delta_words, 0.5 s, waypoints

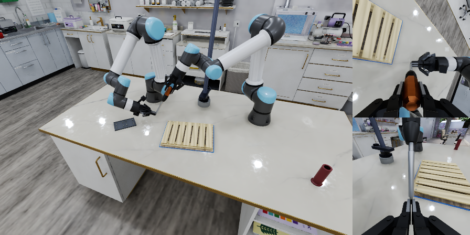R -178 711 1003, 87 48 10, 12 0 -99, 2. L -56 544 1018, -50 86 -7, -85 -51 -11, 29. Camera 805, -2 60 80, 100 3 0

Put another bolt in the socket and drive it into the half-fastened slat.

R right 4 up 2 away 1 tipaway 0 close 2 L up 1 tipaway 0 close 19
